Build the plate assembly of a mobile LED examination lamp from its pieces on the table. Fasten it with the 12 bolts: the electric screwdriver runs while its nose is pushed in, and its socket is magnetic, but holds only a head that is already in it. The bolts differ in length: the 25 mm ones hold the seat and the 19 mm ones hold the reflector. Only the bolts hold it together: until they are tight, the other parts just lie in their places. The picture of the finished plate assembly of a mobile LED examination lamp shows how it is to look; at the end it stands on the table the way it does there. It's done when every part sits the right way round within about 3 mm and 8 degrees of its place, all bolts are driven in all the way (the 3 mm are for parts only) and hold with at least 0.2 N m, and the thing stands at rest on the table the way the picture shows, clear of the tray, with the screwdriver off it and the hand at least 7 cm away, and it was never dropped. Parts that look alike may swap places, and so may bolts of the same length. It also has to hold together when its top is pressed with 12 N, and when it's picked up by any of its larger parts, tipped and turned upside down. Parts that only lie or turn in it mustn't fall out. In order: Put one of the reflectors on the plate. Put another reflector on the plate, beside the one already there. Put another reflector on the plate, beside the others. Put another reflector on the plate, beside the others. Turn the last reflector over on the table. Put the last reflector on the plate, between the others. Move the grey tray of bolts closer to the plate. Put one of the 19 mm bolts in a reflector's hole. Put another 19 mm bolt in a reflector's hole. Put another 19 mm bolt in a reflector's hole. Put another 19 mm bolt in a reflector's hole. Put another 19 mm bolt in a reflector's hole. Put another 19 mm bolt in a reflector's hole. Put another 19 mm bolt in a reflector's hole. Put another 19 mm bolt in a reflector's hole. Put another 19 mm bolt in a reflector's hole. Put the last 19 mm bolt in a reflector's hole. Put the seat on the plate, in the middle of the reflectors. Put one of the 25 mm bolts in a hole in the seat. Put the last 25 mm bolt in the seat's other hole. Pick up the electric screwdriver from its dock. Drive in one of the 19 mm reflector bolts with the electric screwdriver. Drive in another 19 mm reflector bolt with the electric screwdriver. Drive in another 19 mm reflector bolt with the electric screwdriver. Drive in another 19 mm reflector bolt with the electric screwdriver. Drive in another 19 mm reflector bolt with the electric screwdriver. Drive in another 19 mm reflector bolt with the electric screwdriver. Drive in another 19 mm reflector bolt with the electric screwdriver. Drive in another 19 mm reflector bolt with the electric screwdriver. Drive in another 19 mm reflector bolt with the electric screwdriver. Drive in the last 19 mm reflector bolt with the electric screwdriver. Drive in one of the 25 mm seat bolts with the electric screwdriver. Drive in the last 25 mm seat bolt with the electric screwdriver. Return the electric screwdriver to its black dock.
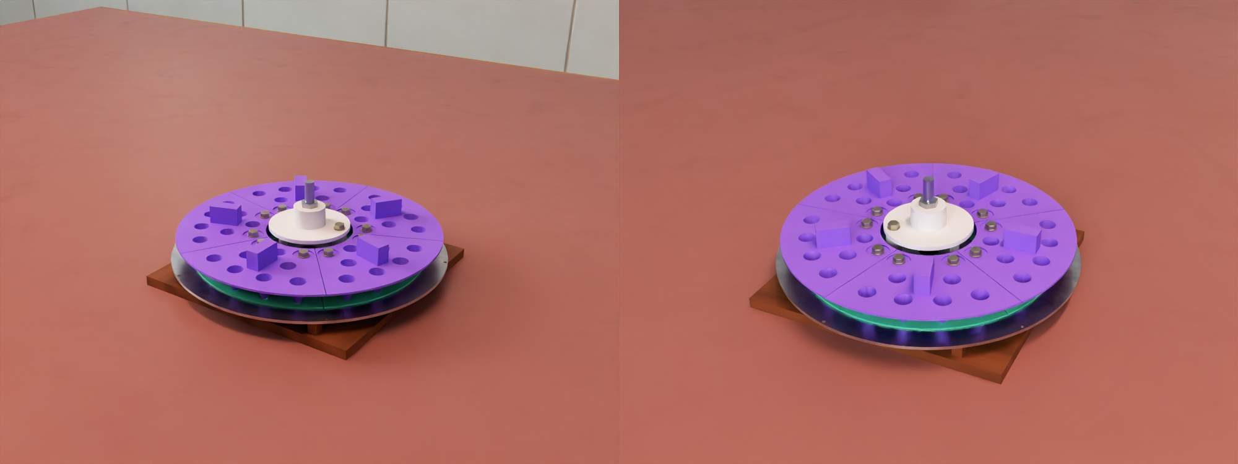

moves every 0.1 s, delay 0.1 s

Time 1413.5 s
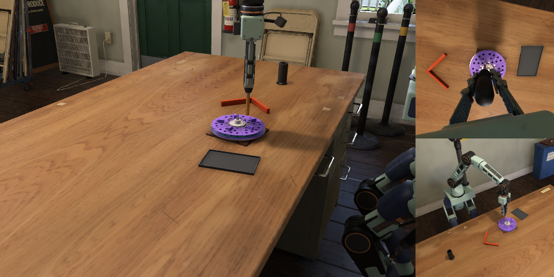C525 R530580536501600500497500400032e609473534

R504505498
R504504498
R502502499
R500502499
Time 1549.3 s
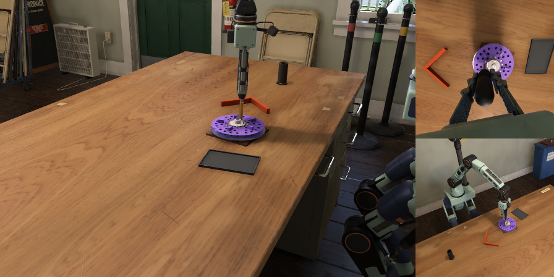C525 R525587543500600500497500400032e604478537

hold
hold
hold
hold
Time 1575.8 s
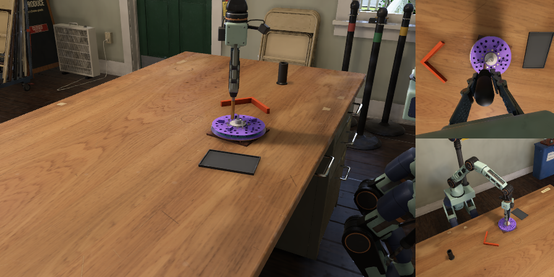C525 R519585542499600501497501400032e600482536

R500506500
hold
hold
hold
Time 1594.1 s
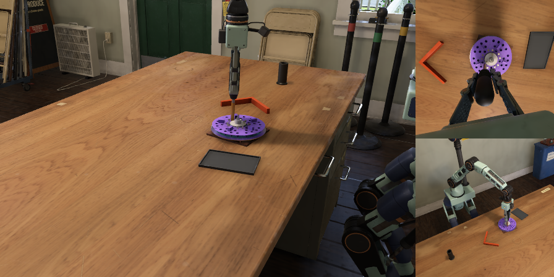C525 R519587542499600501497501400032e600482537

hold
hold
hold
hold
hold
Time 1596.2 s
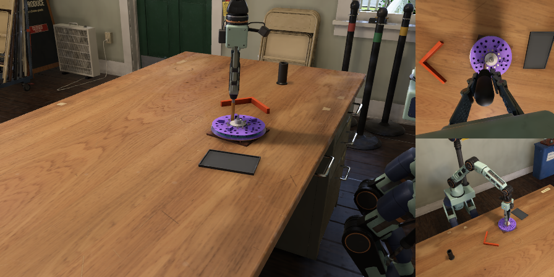C525 R519587542499600501497501400032e600482537

hold
hold
hold
hold
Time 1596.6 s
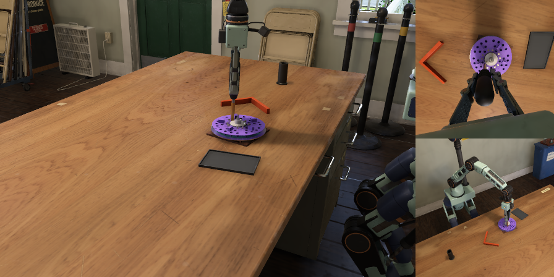C525 R519587542499600501497501400032e600482537

R501501501499500499500
R500501506495500499500
R500502511490500499500
R500503515485500498500
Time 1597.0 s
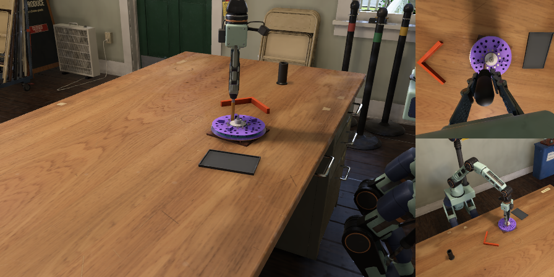C525 R519587544499600492497492400032e600483542

R500504517484500498500
R500506517483500498500
R500506517484500498500
R500506514487500499500
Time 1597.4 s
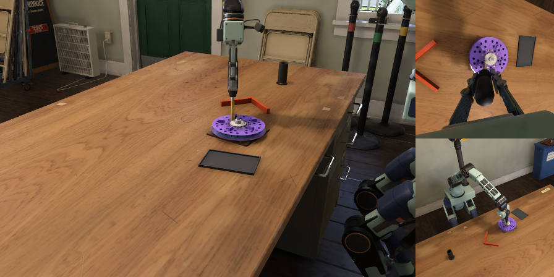C525 R518588552501594466497466406032e597490558

R501506510491500499500
R501503505
R500501501500499499500
R500497500
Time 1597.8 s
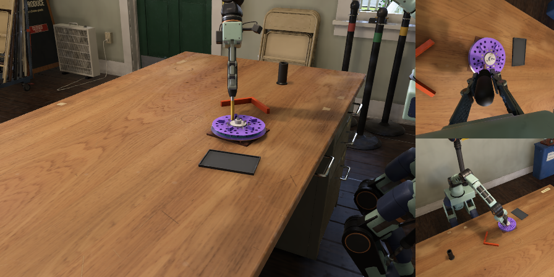C525 R518589554501591458497458409032e597494563

R500493499503500499500
R501488493508500500500
R499485486514500501500
R495487481517500501500
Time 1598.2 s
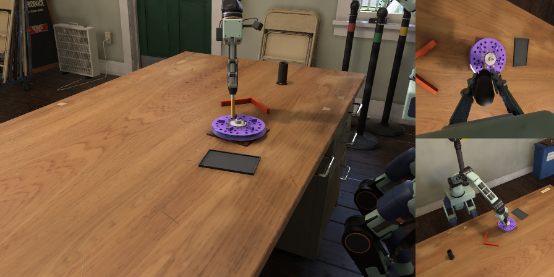C525 R518585551501595469497469405032e598489556

R491491480517500500500
R489495480517500500500
R489496480516500501500
R493497485512499501500
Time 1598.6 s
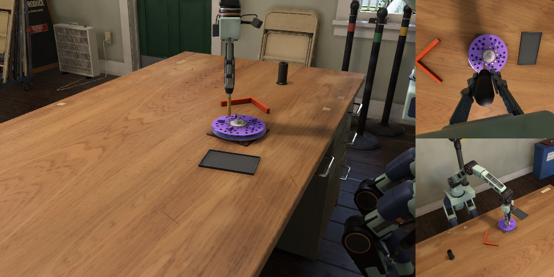C525 R513583542501600496497496400032e597486540

R497500492508499501500
R499501497
hold
hold
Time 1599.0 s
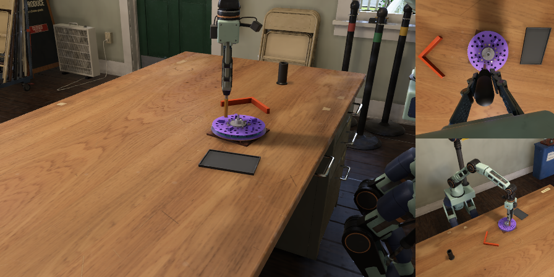C525 R513583540500600501498501400032e597486536

hold
hold
hold
hold
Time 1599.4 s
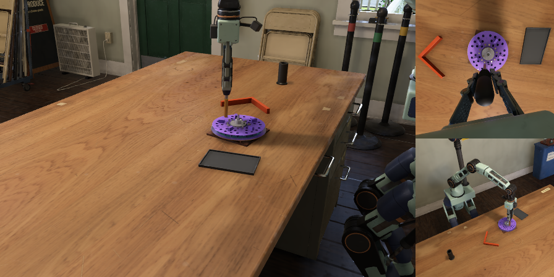C525 R513583540500600501498501400032e597486536

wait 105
R501499500
R502499499
R504499498
R506499498
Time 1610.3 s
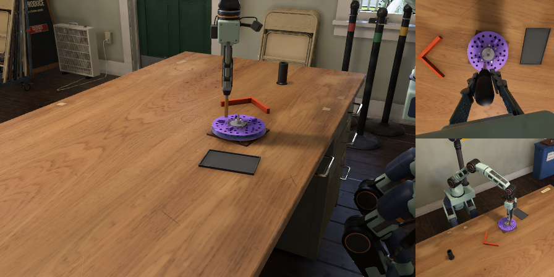C525 R514583540500600501498501400032e597485536

R506499499
R504499499
hold
R501501499
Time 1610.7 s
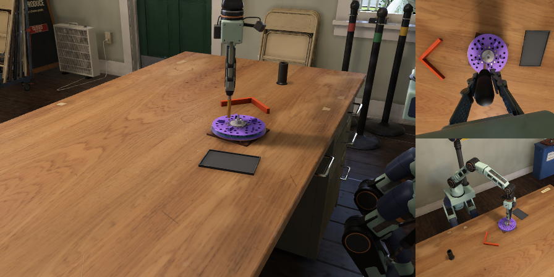C525 R516583540500600501498501400032e599484536

R501501500
R501501500
R500501500
hold
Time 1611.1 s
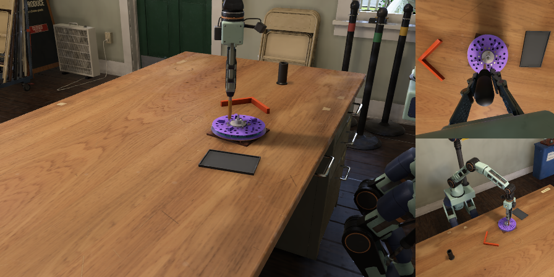C525 R516584539500600501498501400032e598484536

R500500500
hold
R500500501
hold
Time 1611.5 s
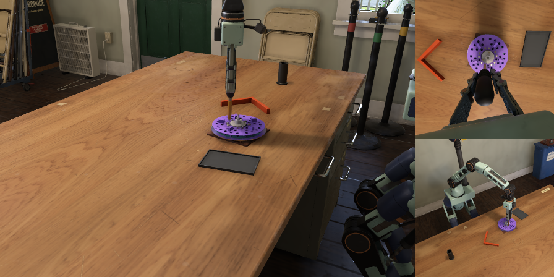C525 R516584539500600501498501400032e598484536

R500501500
R500502500
hold
hold
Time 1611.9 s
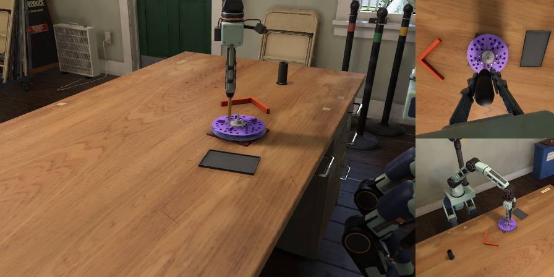C525 R516584540500600500498500400032e598484536

hold
hold
hold
hold
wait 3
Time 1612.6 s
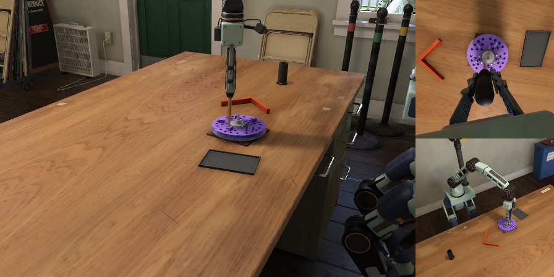C525 R516584540500600500498500400032e598484536

hold
hold
hold
hold
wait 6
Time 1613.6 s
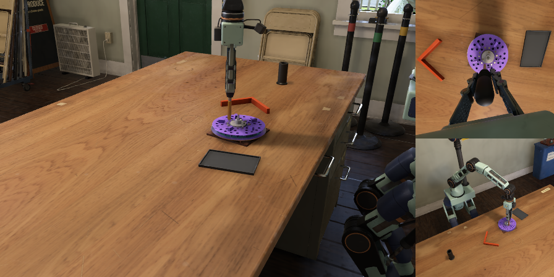C525 R516584540500600500498500400032e598484536

hold
hold
hold
hold
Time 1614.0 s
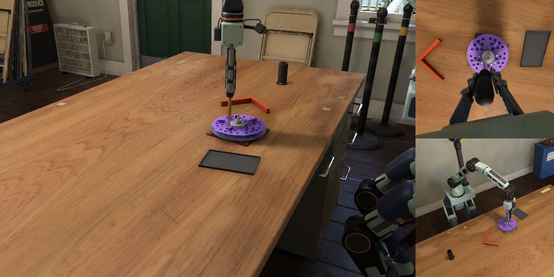C525 R516584540500600500498500400032e598484536

hold
hold
hold
hold
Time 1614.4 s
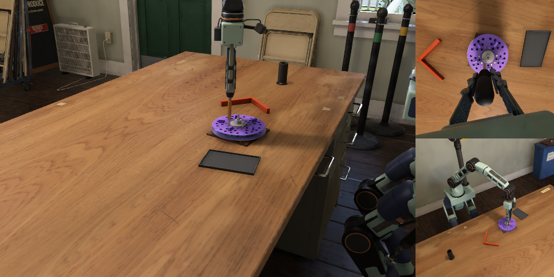C525 R516584540500600500498500400032e598484536

hold
hold
hold
hold
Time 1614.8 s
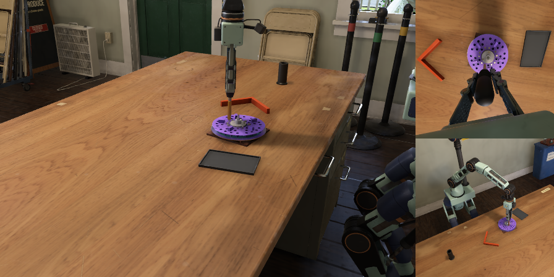C525 R516584540500600500498500400032e598484536

hold
hold
hold
hold
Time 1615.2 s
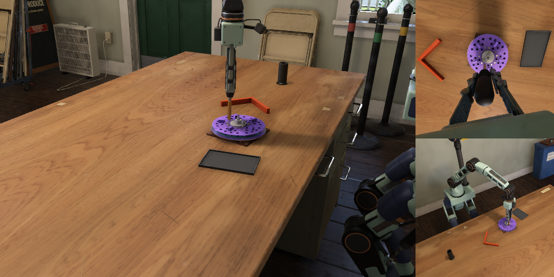C525 R516584540500600500498500400032e598484536

hold
hold
hold
hold
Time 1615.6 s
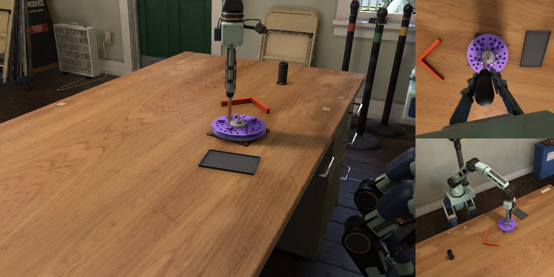C525 R516584540500600500498500400032e598484536

hold
hold
hold
hold
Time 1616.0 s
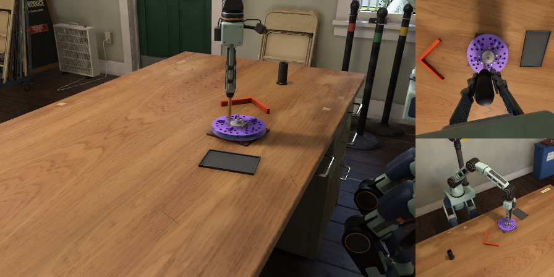C525 R516584540500600500498500400032e598484536

hold
hold
hold
hold
hold
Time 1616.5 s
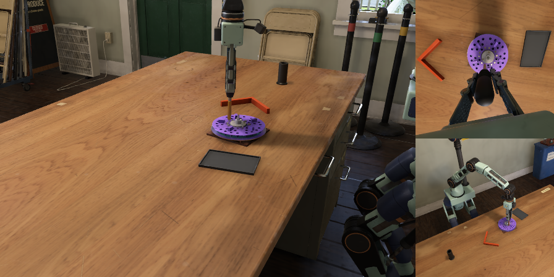C525 R516584540500600500498500400032e598484536

hold
hold
hold
hold
hold
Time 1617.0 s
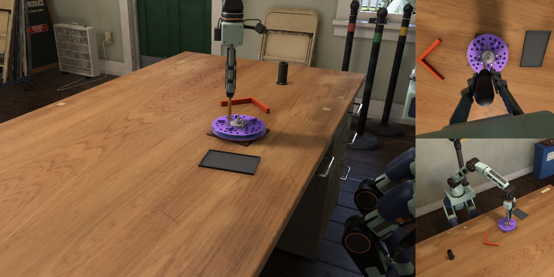C525 R516584540500600500498500400032e598484536

hold
hold
hold
hold
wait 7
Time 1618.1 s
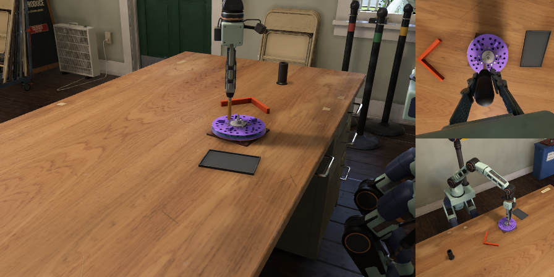C525 R516584540500600500498500400032e598484536

hold
hold
hold
hold
hold
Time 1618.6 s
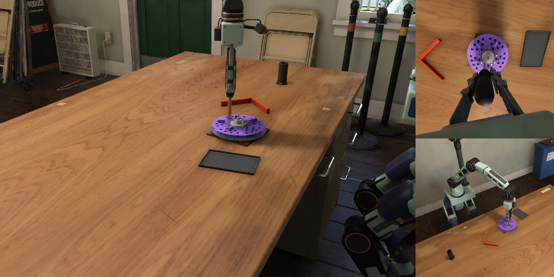C525 R516584540500600500498500400032e598484536

hold
hold
hold
hold
hold
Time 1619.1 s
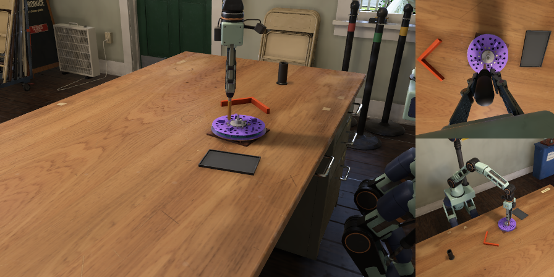C525 R516584540500600500498500400032e598484536

hold
hold
hold
hold
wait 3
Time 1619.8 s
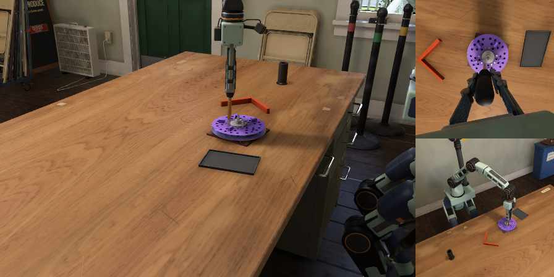C525 R516584540500600500498500400032e598484536

hold
hold
hold
hold
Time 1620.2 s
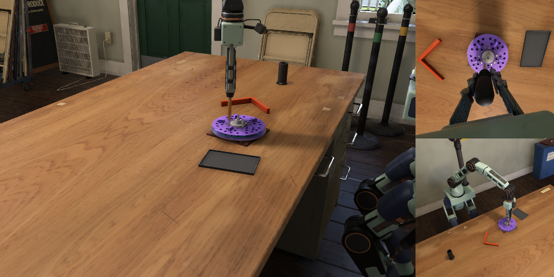C525 R516584540500600500498500400032e598484536

R500503500
R501504500
R500505500
R500505500
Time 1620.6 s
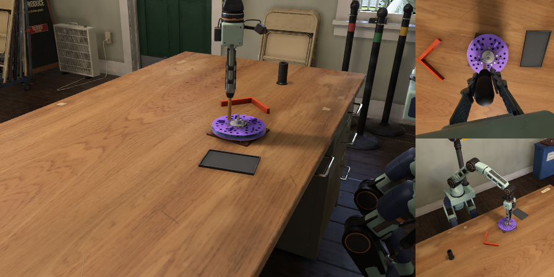C525 R516585540500600501498501400032e598484536

R500506500
R501506500
hold
R500504500
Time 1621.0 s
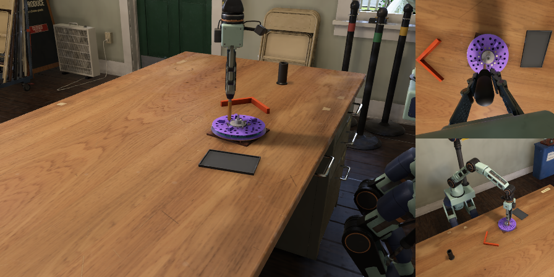C525 R516586539500600500498500400032e598484536

hold
R500505500
hold
hold
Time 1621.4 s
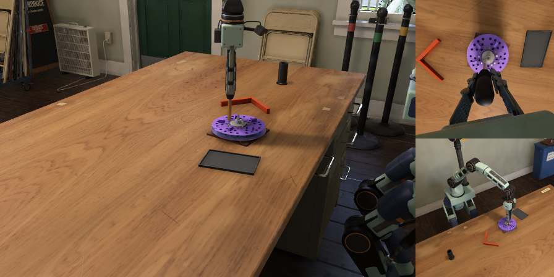C525 R516586539500600500498500400032e598485536

hold
hold
R501502500
R501500501
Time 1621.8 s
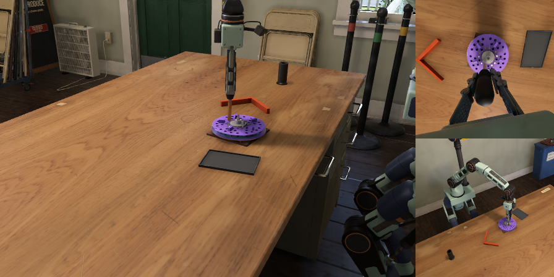C525 R516586539500600501498501400032e598484536

R501500501
hold
hold
hold
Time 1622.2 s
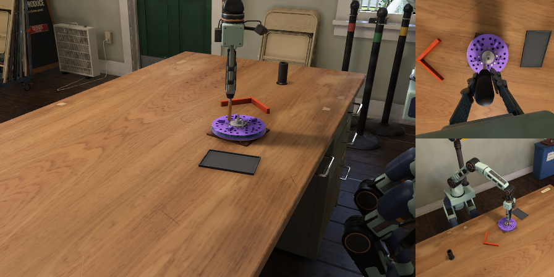C525 R516585540500600500498500400032e598484536

hold
hold
hold
hold
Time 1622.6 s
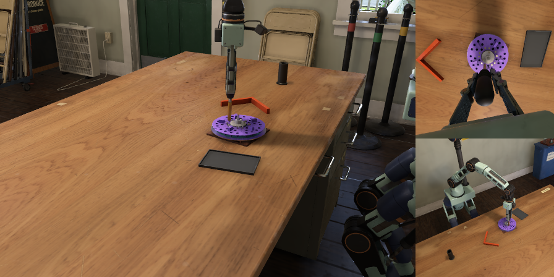C525 R516585540500600500498500400032e598484536

hold
hold
hold
hold
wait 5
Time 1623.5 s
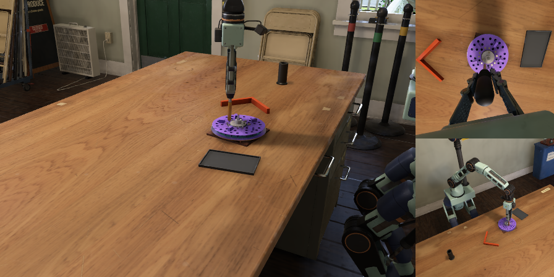C525 R516585540500600500498500400032e598484536

hold
hold
hold
hold
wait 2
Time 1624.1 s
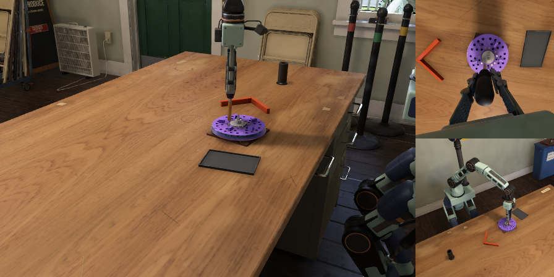C525 R516585540500600500498500400032e598484536

hold
hold
hold
hold
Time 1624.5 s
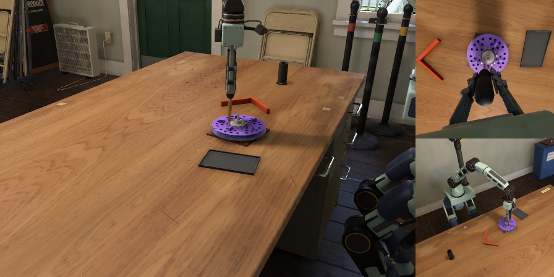C525 R516585540500600500498500400032e598484536

hold
hold
hold
hold
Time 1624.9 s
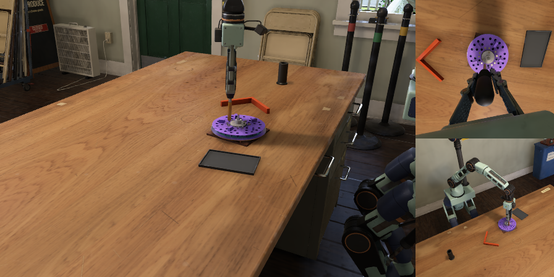C525 R516585540500600500498500400032e598484536

hold
hold
hold
hold
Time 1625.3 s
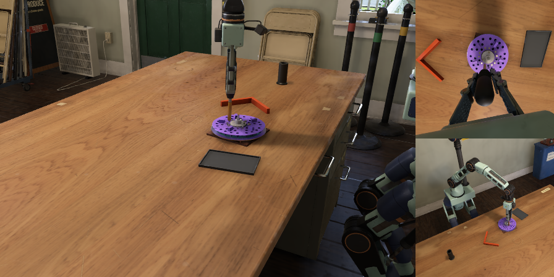C525 R516585540500600500498500400032e598484536

hold
hold
hold
hold
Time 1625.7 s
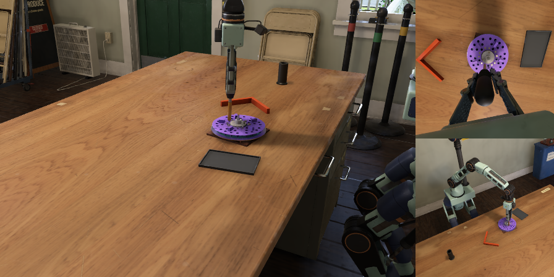C525 R516585540500600500498500400032e598484536

hold
hold
hold
hold
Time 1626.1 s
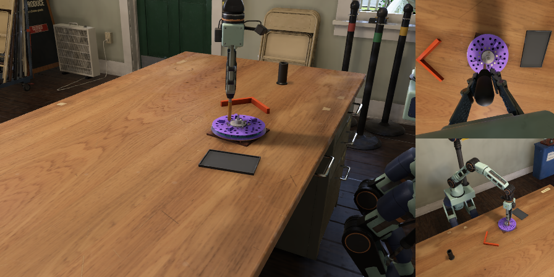C525 R516585540500600500498500400032e598484536

hold
hold
hold
hold
hold
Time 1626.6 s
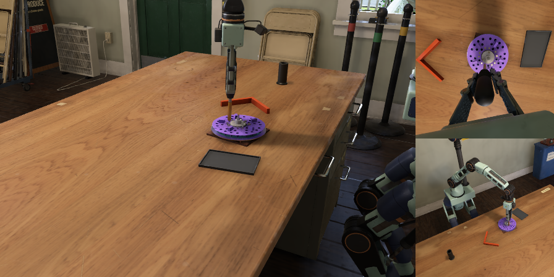C525 R516585540500600500498500400032e598484536

hold
hold
hold
hold
hold
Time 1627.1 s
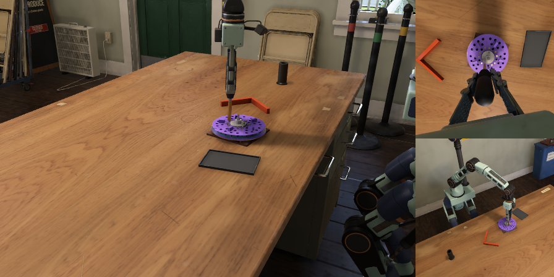C525 R516585540500600500498500400032e598484536

hold
hold
hold
hold
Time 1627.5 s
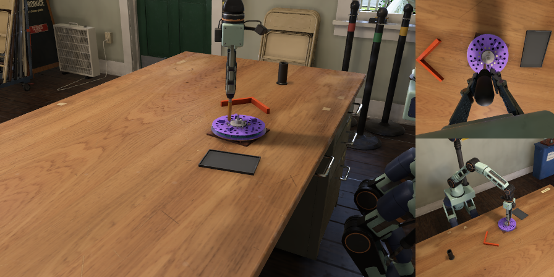C525 R516585540500600500498500400032e598484536

hold
hold
hold
hold
hold
